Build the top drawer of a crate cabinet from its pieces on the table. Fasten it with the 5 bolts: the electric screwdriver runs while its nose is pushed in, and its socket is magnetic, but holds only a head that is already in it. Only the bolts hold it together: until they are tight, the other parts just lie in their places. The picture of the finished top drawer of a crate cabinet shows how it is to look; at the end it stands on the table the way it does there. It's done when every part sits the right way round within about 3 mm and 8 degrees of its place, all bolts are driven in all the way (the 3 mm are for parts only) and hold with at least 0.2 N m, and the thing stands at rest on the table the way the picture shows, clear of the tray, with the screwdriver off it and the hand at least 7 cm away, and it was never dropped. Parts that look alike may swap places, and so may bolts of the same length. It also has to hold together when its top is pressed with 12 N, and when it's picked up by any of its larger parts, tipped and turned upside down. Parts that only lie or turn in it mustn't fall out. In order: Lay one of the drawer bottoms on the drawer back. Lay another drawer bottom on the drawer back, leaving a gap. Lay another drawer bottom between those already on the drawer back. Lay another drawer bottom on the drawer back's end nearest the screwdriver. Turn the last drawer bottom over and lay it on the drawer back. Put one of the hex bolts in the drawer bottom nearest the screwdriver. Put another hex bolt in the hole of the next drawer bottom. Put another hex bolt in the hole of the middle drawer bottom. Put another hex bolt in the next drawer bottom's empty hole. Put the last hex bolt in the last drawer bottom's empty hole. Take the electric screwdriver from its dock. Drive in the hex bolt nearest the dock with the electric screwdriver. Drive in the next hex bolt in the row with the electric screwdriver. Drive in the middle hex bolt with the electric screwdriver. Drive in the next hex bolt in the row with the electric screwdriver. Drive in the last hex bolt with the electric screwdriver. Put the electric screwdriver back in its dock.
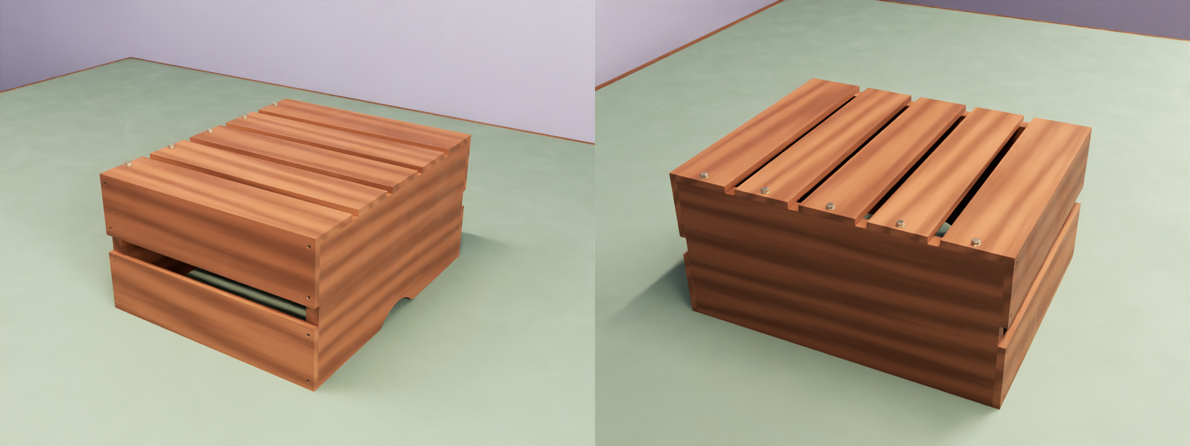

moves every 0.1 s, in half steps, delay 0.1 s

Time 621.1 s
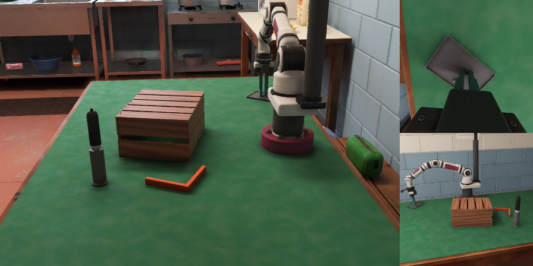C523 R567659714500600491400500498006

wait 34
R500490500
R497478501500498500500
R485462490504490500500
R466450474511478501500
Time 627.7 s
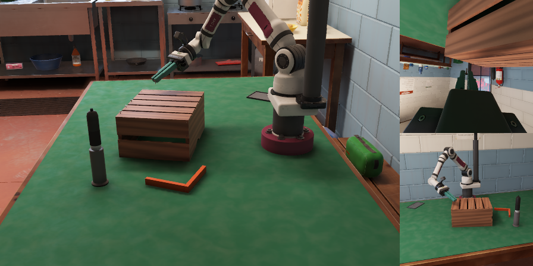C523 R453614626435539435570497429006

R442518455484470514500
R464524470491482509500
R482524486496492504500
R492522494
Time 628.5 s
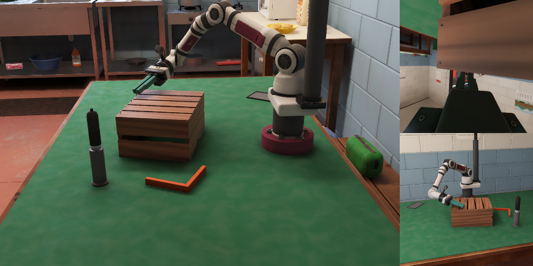C523 R442621617447527420583497444006

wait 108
R499502502502500501500
R498504504
R499504502
hold
hold
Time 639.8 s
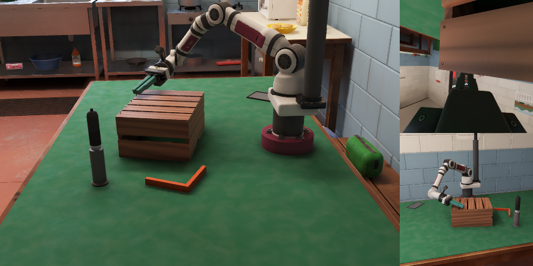C523 R442621618447527420583498444006

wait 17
R499504502
R499510502
R500512500
hold
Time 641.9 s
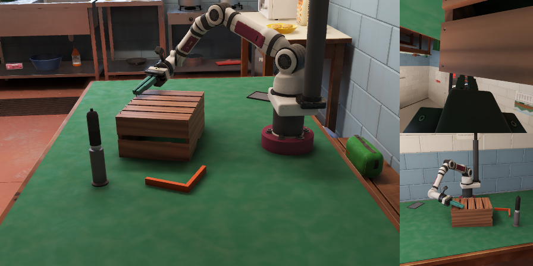C523 R442622618447527420583498444006

hold
hold
hold
hold
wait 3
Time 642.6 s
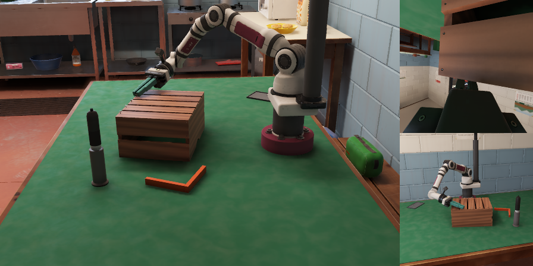C523 R442623618447527420583498444006

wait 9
R500500500500500500514
R500500500500500500509
hold
hold
hold
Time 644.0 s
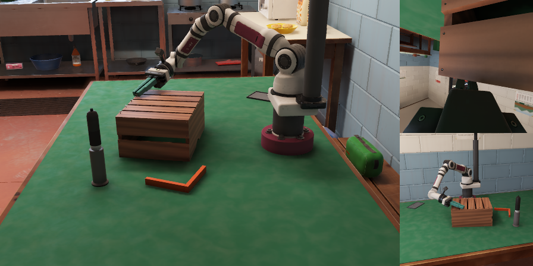C523 R442623618447527420583498444006

hold
hold
hold
hold
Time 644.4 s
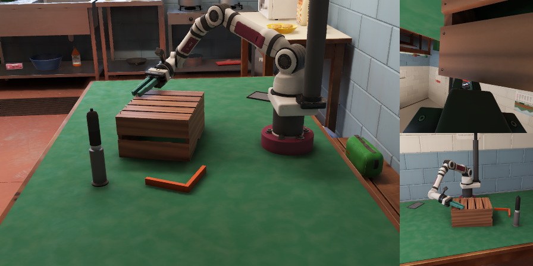C523 R442623618447527420583498444015

hold
hold
hold
hold
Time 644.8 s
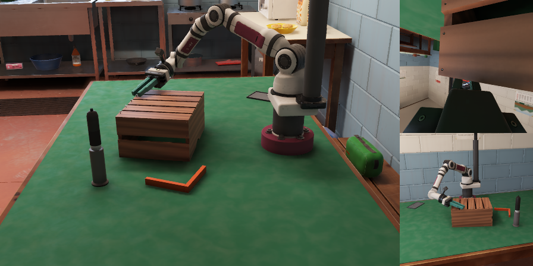C523 R442623618447527420583498444015

hold
hold
hold
hold
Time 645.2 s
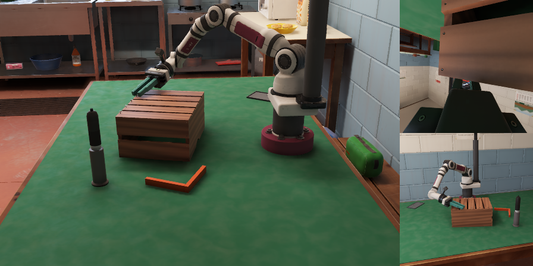C523 R442623618447527420583498444015

hold
hold
hold
hold
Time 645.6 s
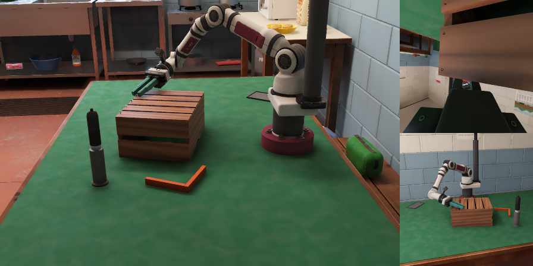C523 R442623618447527420583498444015

hold
hold
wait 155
R500498500
R500488500
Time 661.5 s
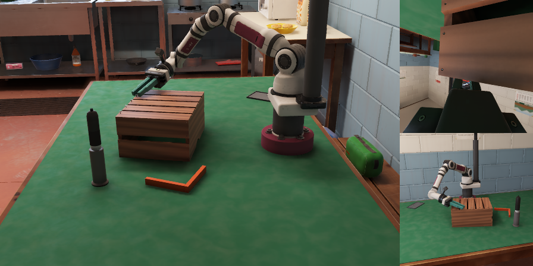C523 R442623618447527420583498444015

R504478504501500498500
R525470522506500496500
R546468541513498493500
R568478557517494488500
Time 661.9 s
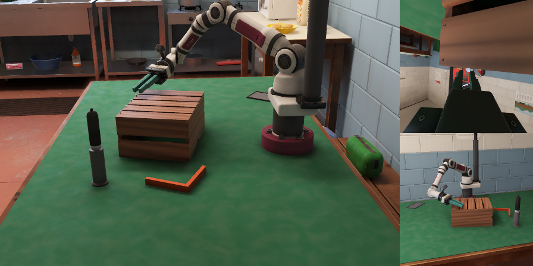C523 R445618621447531421583499444015

R579490565521490486500
R585498568521486486500
R585498568522484487500
R585502568522480487500
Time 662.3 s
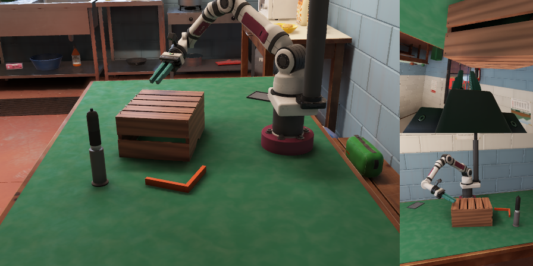C523 R461616634456546423586499449015

R585506568525478486500
R585510568524474488500
R586510568524470488500
R588514569525466490500
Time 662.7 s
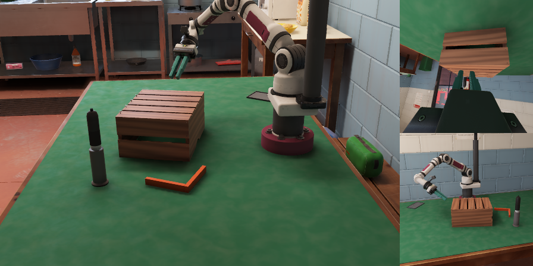C523 R478617648471561426593499463015

R588516569527462491500
R590520570526460493500
R588522569527458496500
R590526566528452498500
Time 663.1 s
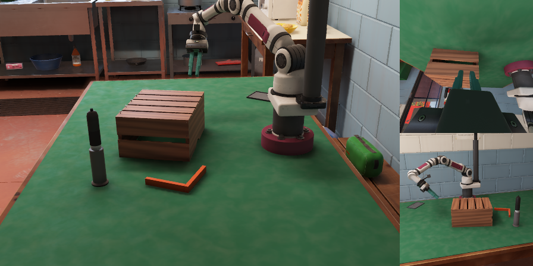C523 R496620663492575434599499488015

R591526564528450498500
R591526564527446500500
R589528563528442503500
R586528564528440507500
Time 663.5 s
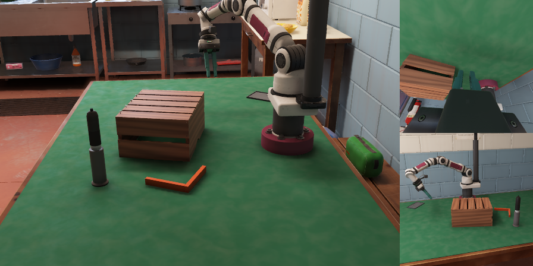C523 R514626676511586450597500523015

R585528566527438509500
R582528564523436512500
R579528560520434513500
R578528558520434514500
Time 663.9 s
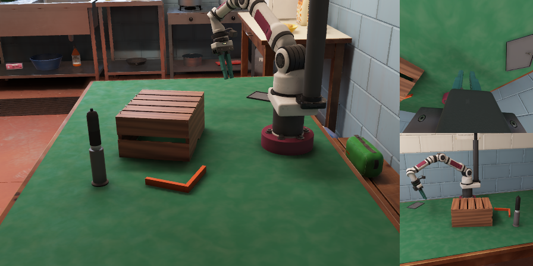C523 R531632689520594472579501562015

R577528560519434516500
R574526558516434517500
R571526554512434517500
R567526550509434518500
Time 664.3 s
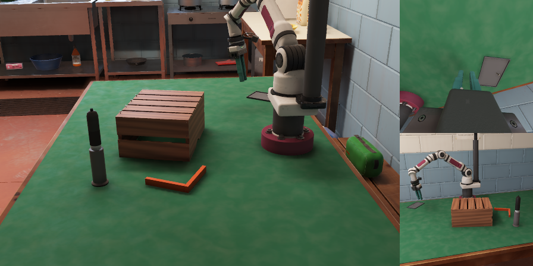C523 R547637701516598491543501590015

R565528544507434517500
R566528542506434519500
R564530542503432520500
R561530542500432518500
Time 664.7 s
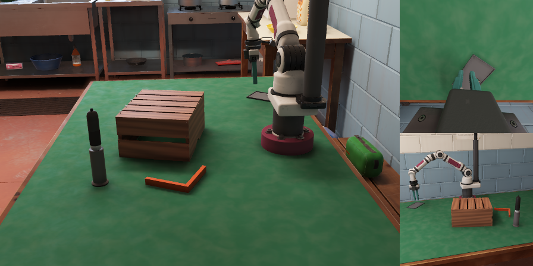C523 R560643710504600499497501600015

R558534541499434515500
R552538535498442513500
R544542529497452510500
R528540516499470506500
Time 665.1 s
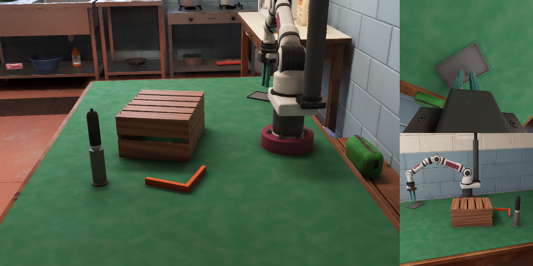C523 R571650717493600496455501589015

R511534505
R502520501
hold
hold
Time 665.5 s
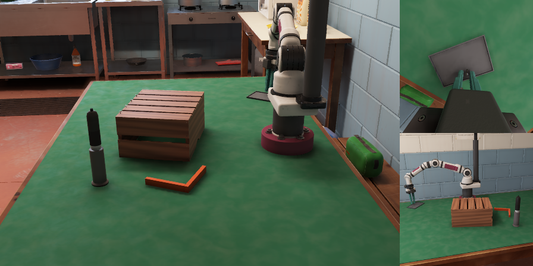C523 R573656718491599495447500585015

hold
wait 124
R498502499
R496508500
R494512499
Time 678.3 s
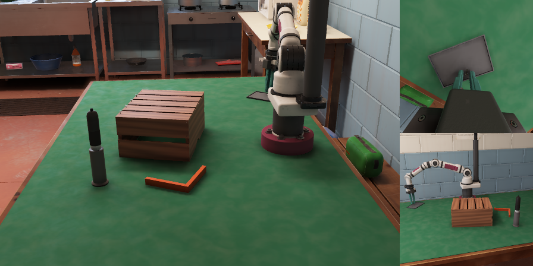C523 R573656718492600495447500585015

R496512500
R497512501
R499510502
R500506500
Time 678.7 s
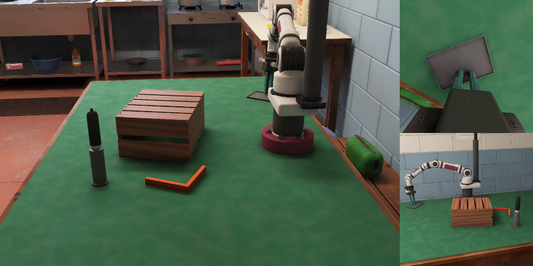C523 R572659719492600495447500585015

R500502500501500498500
hold
hold
hold
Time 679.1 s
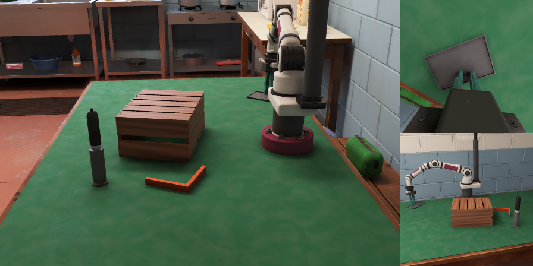C523 R572659719492600495447500585015

R500502500500500500485
hold
hold
hold
hold
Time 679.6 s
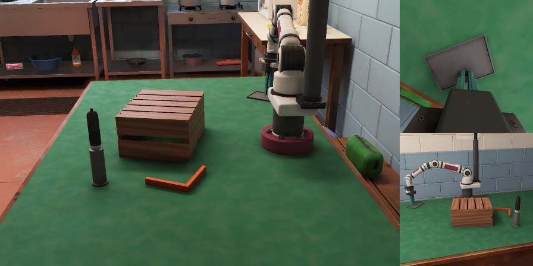C523 R572659719492600495447500585006

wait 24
R500496500
R499488497
R498486495
R496494487
R495504484
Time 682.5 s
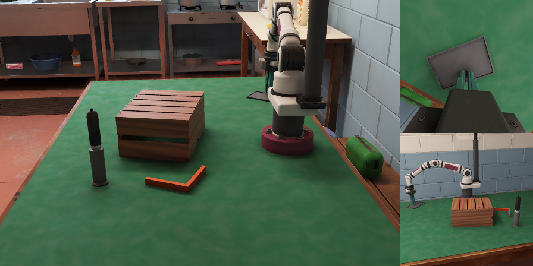C523 R572657717492600496447500585006

R498510490
R499510497
hold
R500502500500500500514
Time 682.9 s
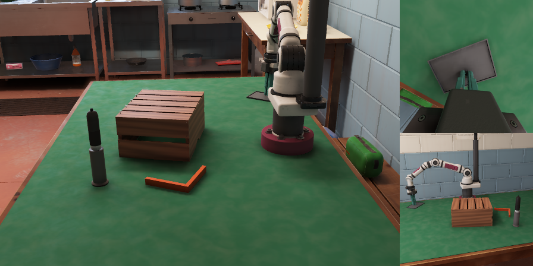C523 R571659716492600495447500585006

R500500500500500500509
hold
hold
hold
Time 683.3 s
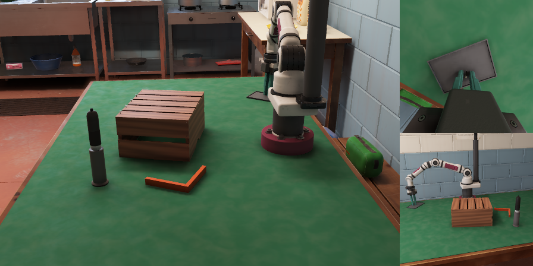C523 R571659716492600495447500585015

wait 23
R500496500
R500490500
R500484500
R500484500
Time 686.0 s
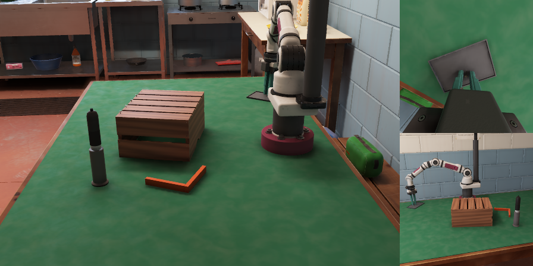C523 R571657716492600495447500585015

R500488500
hold
hold
hold
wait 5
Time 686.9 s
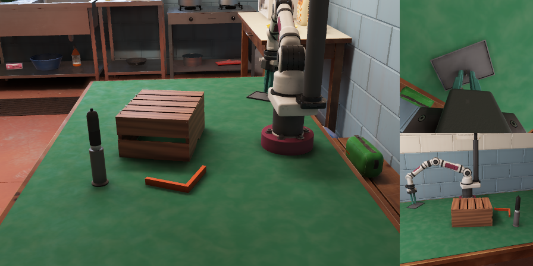C523 R571655716492600495447500585015

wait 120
R502498501500498500500
R505496503500496500500
R510496507500494500500
R512500508500494500500
R512504508500494500500
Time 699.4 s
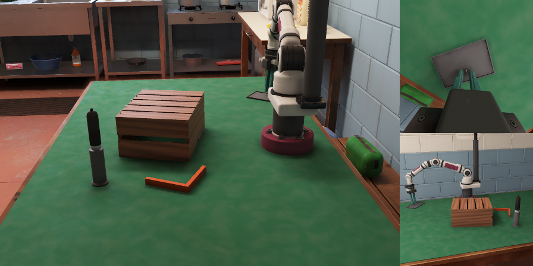C523 R573655717492600495444500583015

R506504505
hold
hold
hold
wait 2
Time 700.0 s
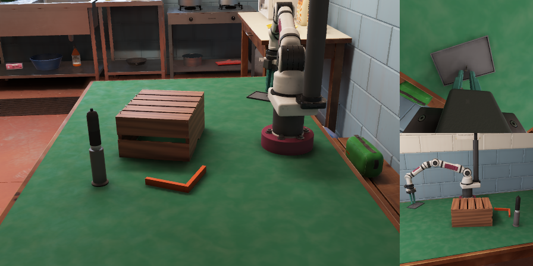C523 R574655718492600495443500582015

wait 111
R502506501
R502512501500502500500
R502514501
R500510500500502500500
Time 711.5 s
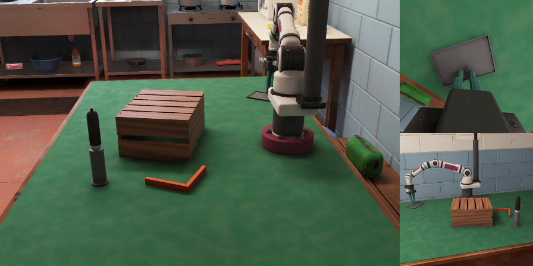C523 R574657718492600495444500583015

R500508500
R498508499
hold
hold
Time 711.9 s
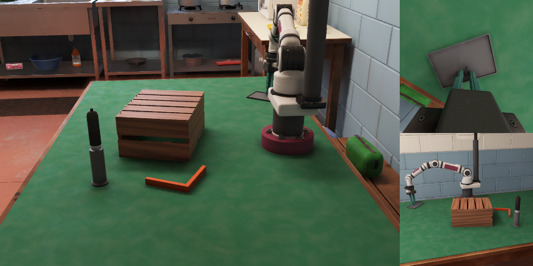C523 R574659718492600495444500583015

hold
R500500500500500500485
hold
hold
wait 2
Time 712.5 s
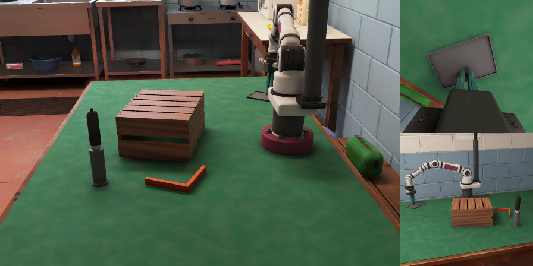C523 R574659718492600495444500583006

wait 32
R500490500
R499478497
R489464490502514496500
R477454479504534493500
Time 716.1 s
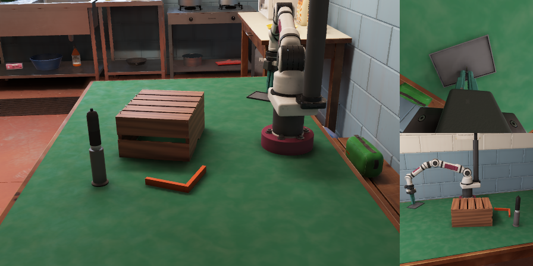C523 R573655717493600496447500585006

R464454470504550488500
R454460463505560487500
R446464461504566484500
R442464464502566483500
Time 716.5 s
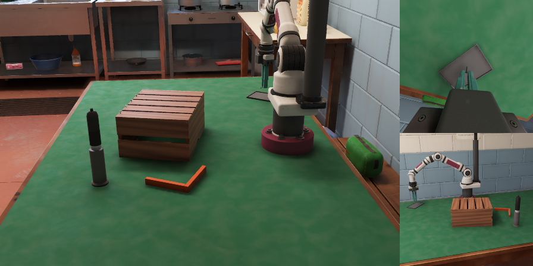C523 R565646710503600502485499599006

R439466465497566483500
R438468464496566482500
R435468460494566481500
R434468458491566482500
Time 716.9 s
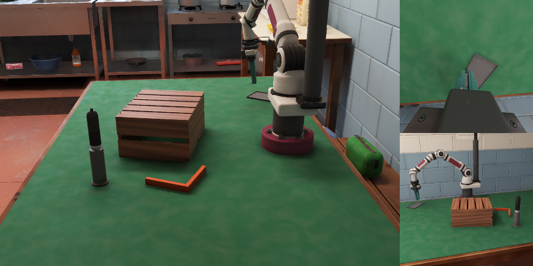C523 R552639703516599496531498595006

R429470455488566483500
R425470453487566482500
R423470452484566483500
R420470450481566484500
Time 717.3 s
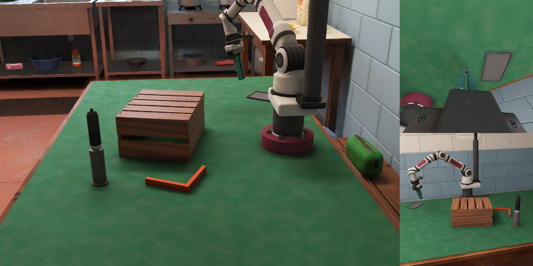C523 R538632694524595480570498571006

R417470447478566486500
R416468444475564487500
R414470443473562491500
R411474441472562493500
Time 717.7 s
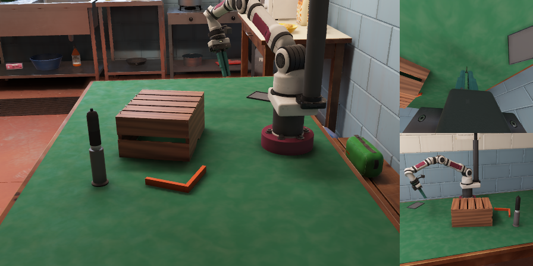C523 R521626682518588456594498534006

R407476440471558494500
R406476439471554496500
R406476439470550501500
R406478439470548502500
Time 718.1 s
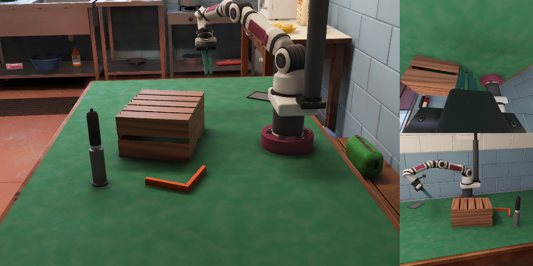C523 R502621670501577436600497497006

R405480440470544505500
R406480441470540507500
R405482440471536508500
R402484441473532509500
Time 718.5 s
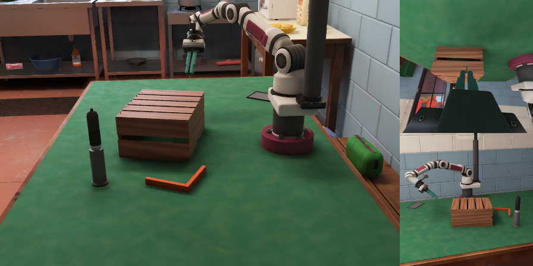C523 R483617657480563425596496471006

R403488439474530511500
R406492439473526513500
R406496437473522513500
R406498437475518514500
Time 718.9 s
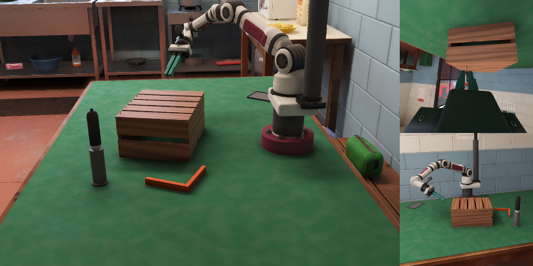C523 R464615644463546419590495456006

R411500441476514512500
R417504447476512512500
R435512460481508511500
R455520475489506508500
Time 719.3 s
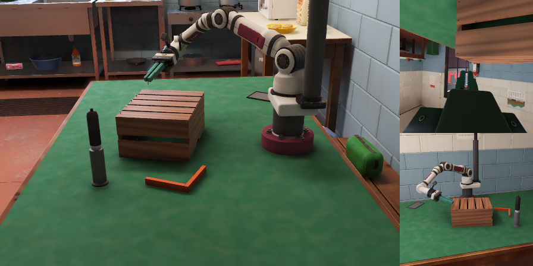C523 R448616633455530416587495451006

R477524488495504506500
R490524497
R498516499
R500506500
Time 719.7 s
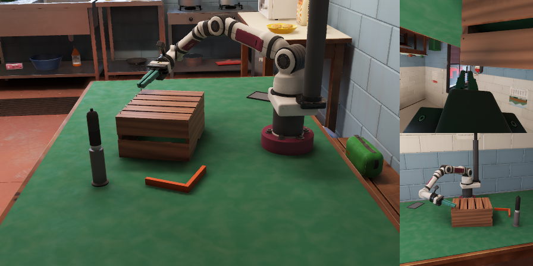C523 R444620631452527416586496450006

R500502500
hold
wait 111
R502500501
hold
